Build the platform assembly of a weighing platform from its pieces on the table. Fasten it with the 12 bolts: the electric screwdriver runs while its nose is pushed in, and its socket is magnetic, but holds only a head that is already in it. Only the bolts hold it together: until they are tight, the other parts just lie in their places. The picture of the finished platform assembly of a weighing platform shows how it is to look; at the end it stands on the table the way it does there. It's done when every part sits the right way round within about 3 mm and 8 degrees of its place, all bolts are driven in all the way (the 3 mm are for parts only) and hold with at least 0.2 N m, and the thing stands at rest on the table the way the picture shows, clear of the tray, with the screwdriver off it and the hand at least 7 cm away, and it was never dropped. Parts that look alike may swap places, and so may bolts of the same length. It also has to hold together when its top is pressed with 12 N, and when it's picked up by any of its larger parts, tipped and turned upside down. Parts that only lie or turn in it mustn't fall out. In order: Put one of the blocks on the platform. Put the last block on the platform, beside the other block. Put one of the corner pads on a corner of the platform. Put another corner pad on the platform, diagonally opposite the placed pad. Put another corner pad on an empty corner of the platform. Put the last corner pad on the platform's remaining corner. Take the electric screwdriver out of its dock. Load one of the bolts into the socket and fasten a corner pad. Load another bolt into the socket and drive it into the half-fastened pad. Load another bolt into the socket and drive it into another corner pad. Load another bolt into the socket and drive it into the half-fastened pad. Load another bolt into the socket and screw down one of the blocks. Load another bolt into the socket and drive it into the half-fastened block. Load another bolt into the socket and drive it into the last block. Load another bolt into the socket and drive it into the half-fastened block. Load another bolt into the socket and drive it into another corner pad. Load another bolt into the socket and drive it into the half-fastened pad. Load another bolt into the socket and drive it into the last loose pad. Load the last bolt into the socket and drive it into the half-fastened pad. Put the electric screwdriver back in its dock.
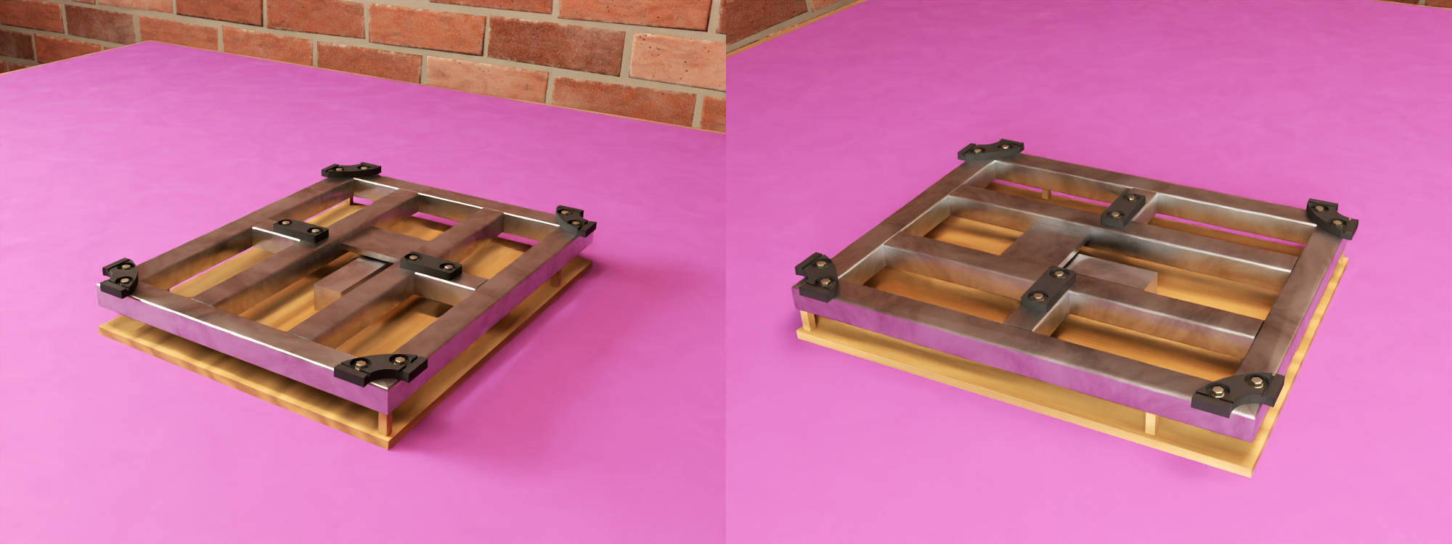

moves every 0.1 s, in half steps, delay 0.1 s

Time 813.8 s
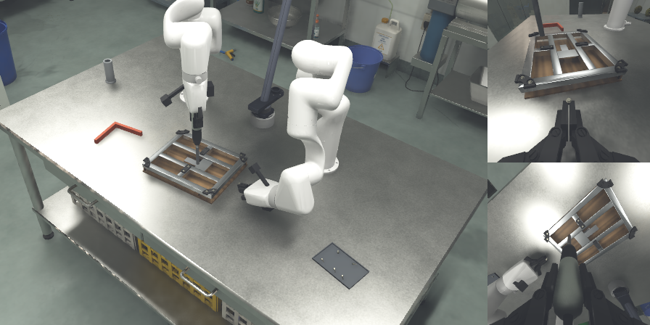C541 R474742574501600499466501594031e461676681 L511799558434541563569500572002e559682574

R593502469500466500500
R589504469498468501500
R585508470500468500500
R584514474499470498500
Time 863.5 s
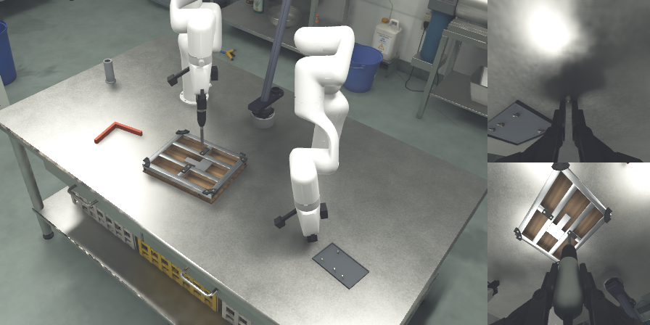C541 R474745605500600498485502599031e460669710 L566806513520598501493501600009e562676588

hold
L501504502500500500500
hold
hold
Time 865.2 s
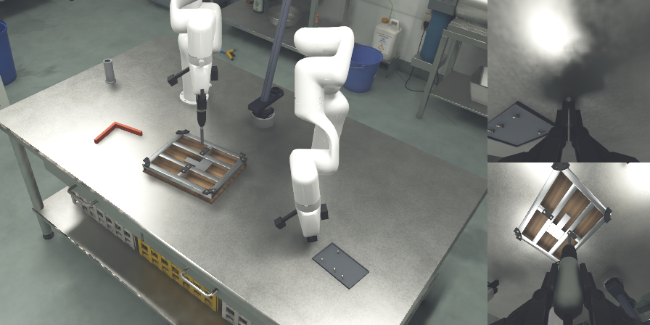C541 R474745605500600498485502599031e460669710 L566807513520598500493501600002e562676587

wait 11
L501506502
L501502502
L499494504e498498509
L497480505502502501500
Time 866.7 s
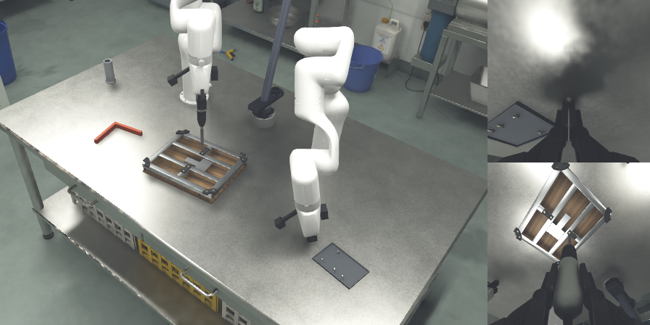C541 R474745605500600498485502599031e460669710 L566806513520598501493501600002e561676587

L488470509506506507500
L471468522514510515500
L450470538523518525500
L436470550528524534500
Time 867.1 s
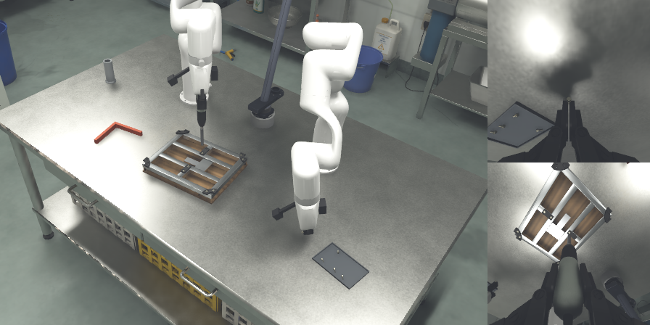C541 R474745605500600498485502599031e460669710 L561801517512599507500493600002e568673590

L429474560531526541500
L422476566533528547500
L422480566532528552500
L422488566529528555500
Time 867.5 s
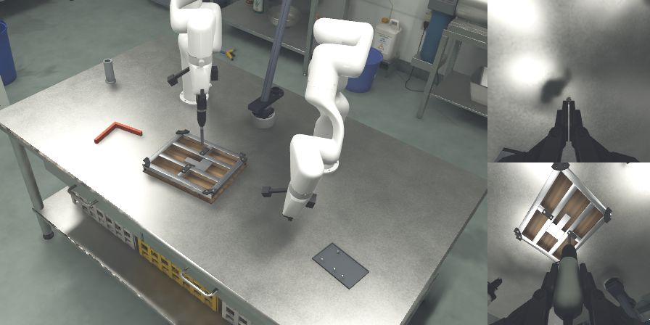C541 R474745605500600498485502599031e460669710 L546795530485595529524475594002e575672592

L420496566525526557500
L422502566521524557500
L422506564520522559500
L422510564518518561500e440528462
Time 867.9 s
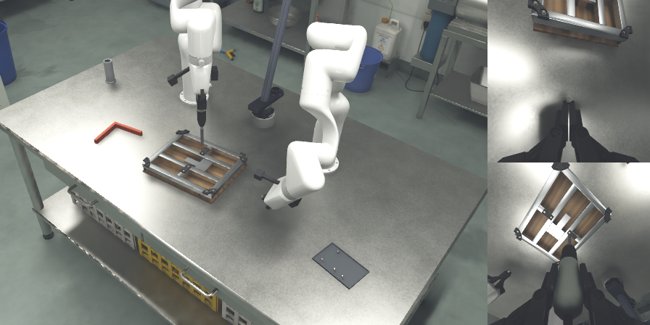C541 R474745605500600498485502599031e460669710 L529794544458576549553476582002e570673589

L427514560516514560500
L437514552512512555500
L448512538508508546500
L465510526506504531500
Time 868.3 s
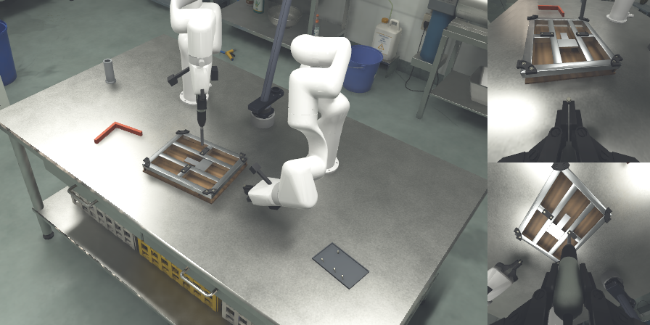C541 R474745605500600498485502599031e460669710 L515797556438549562568494573002e559680580

L483506513503500518500
hold
L499500502501500502500
L500500500
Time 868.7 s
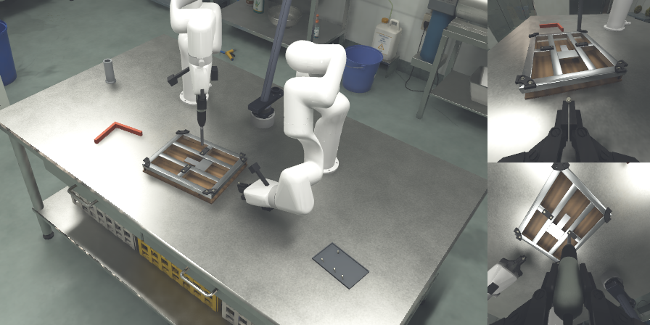C541 R474745605500600498485502599031e460669710 L511798558434540563569501572002e555683576

hold
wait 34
R501498498
R508496492500496500500
R519492478500490500500
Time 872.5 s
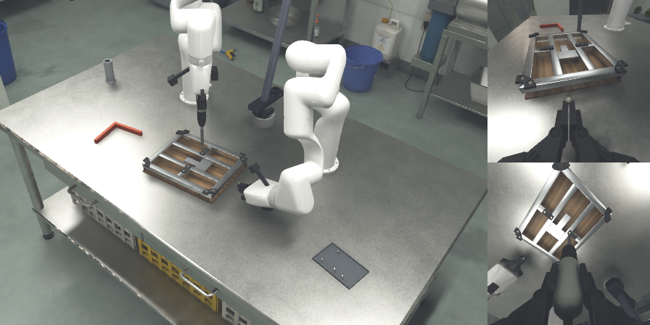C541 R474745604500600498485502599031e460669710 L511798558434540563569500572002e555683576

R537486459500482500500
R549486444500474500500
R555486434500470500500
R558490429500468500500
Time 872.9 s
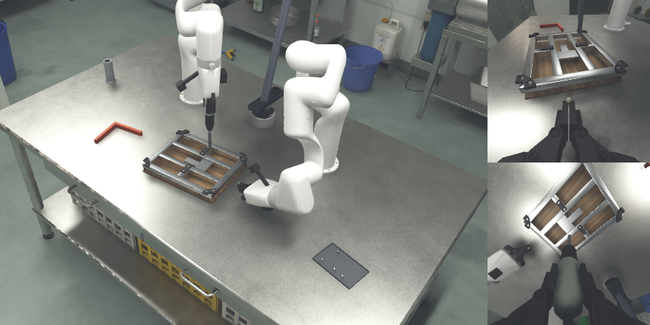C541 R482743594501600499469501595031e461670701 L511798558434540563569500572002e555683576

R562492428500468500500
R564496428500468500500
R563502426498468501500
R559508427498468499500
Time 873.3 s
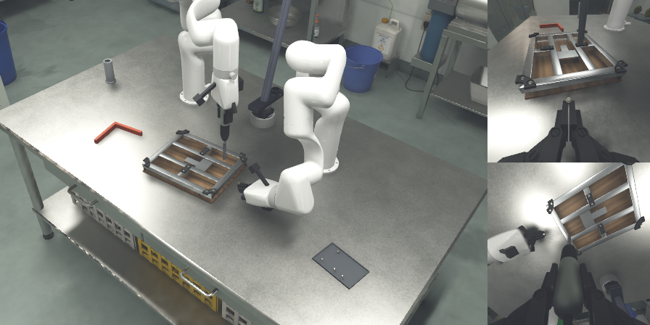C541 R496742579501600500447501585031e464675683 L511798558434540563569500572002e555683576

R560510429498470499500
R552508439498474501500
R536506457498482501500
R519504477499490498500
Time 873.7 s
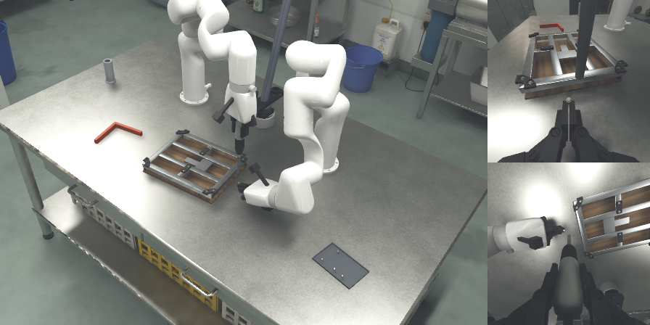C541 R508744565501600499430501572031e469686666 L511798558434540563569500572002e555683576

R508498490
R503496497
R500498500498500501500
R498498501
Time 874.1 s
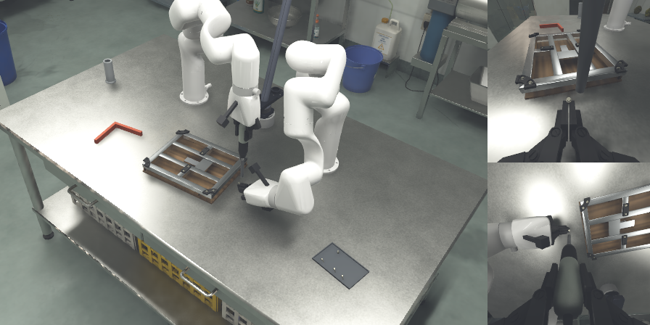C541 R509745563502600499429502570031e471689662 L511798558434540563569500572002e555683576

hold
hold
hold
hold
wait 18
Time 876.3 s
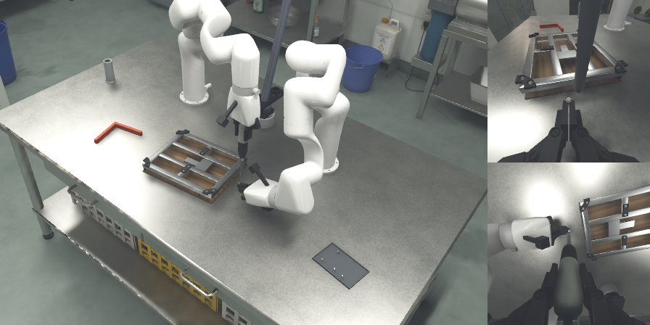C541 R509745563501600499429502570031e471689662 L511798558434540563569500572002e555683576

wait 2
R499498498500496500500
R497500497500488500500
R495506495500474500500
R492512492500450500500
R491516490500434500500
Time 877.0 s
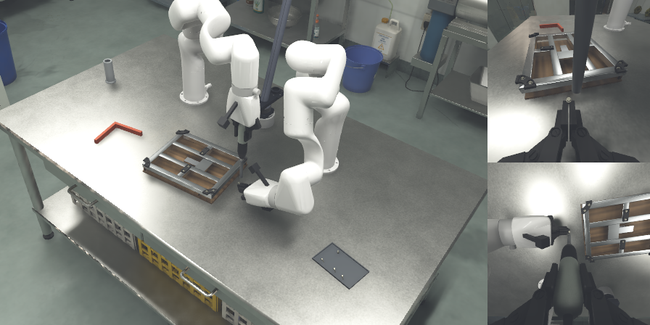C541 R509745562501600499422502562031e470689662 L511798558434540563569500572002e555683576

R492514492500432500500
R497508497500442500500
R499506498500458500500
R502508499500472500500
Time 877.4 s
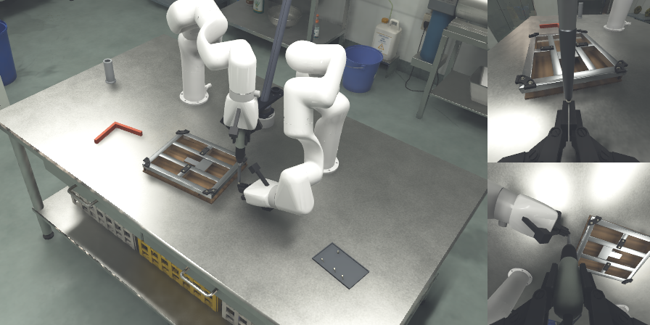C541 R507748560501600500402501519031e469691660 L511798558434540563569500572002e555683576

R500504500500486500500
R500498500500500500500
R499500498500526500500
R502500499500550500500
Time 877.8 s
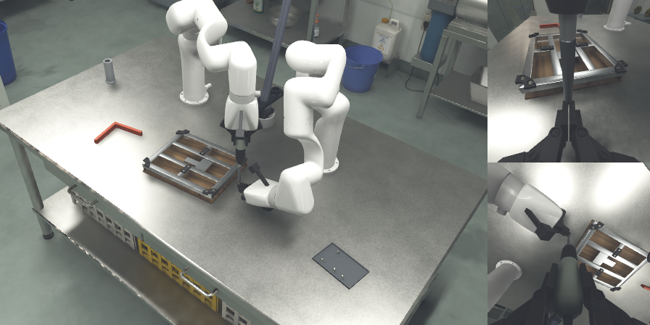C541 R507750560501600500400501507031e468691660 L511798558434540563569500572002e555683576

R502500501500560500500
R501500502500560500500
R499500502500558500500
R498498501500558500500
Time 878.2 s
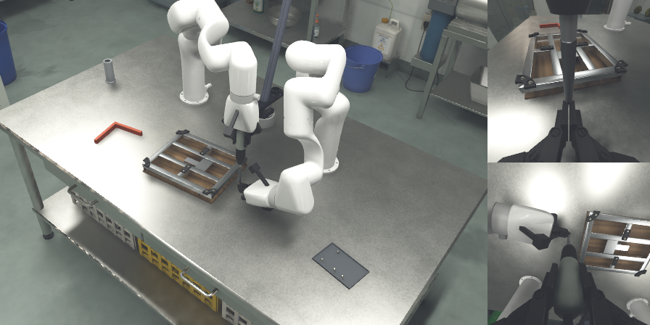C541 R508750560501600500411501546031e470691660 L511798558434540563569500572002e555683576

R499498498500558500500
R499496496500560500500
R499496498500558500500
R500496500498558501500
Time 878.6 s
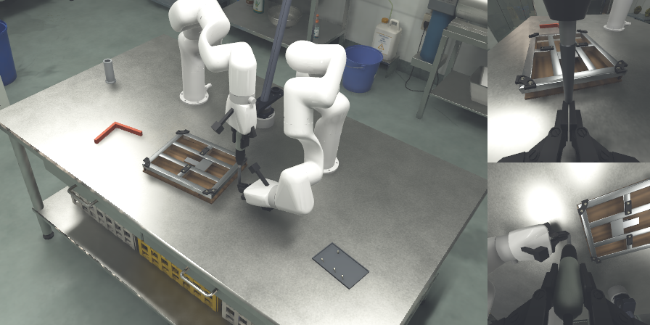C541 R507750560501600499440501580031e471690661 L511798558434540563569500572002e555683576

R501498502499558502500
R500498500500560500500
R500498500500560500500
R500498500500560500500
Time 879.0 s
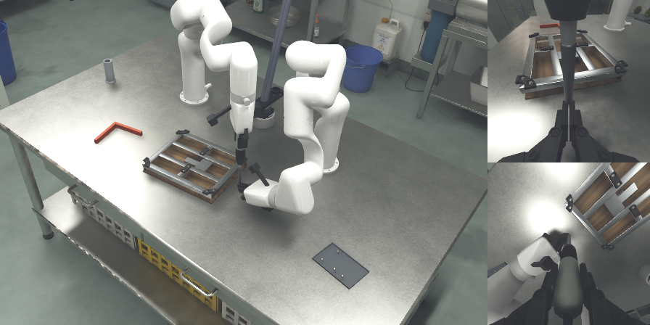C541 R507750561501600498481502598031e472690662 L511798558434540563569500572002e555683576

R501498502501558502500
R500498500500558500500
R498498499500560500500
R500498500500550500500
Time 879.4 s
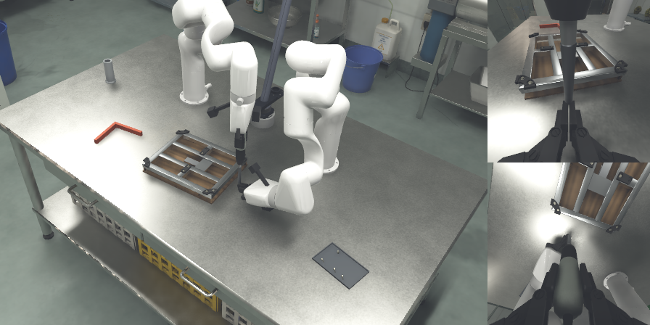C541 R507750561500600498527502596031e474690662 L511798558434540563569500572002e555683576

R502500499501520502500
R500500500501496502500
R500500500500494500500
R498500501500492500500
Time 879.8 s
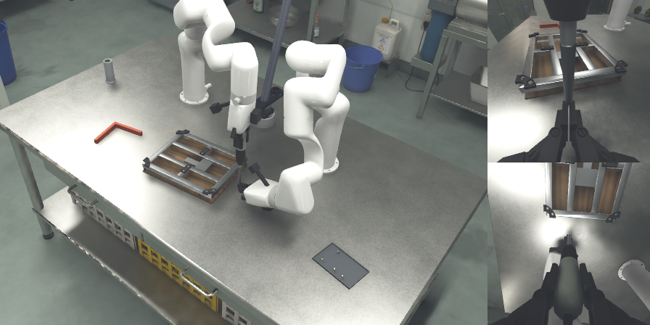C541 R508750561499600499545502589031e475690662 L511798558434540563569500572002e555683576

R500500500500480500500
R501500502500466500500
R501500502500460500500
R500500500500460500500
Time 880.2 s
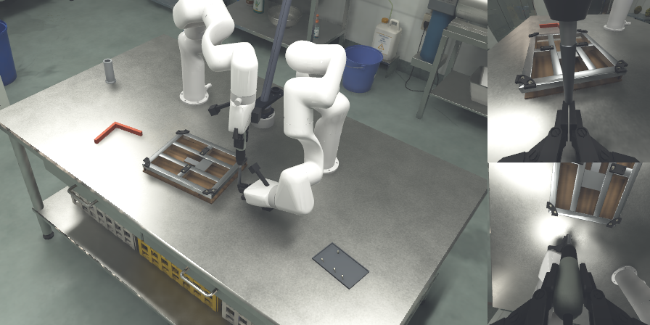C541 R508750561500600498531502595031e474690662 L511798558434540563569500572002e555683576

R500500500500458500500
R499500498500458500500
R499500498500458500500
R500500500500468500500
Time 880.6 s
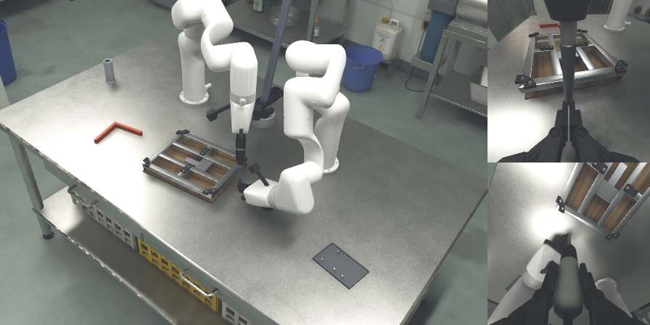C541 R508750561500600498500502600031e473690662 L511798558434540563569500572002e555683576

R498500501500488500500
R500500500500506500500
hold
hold
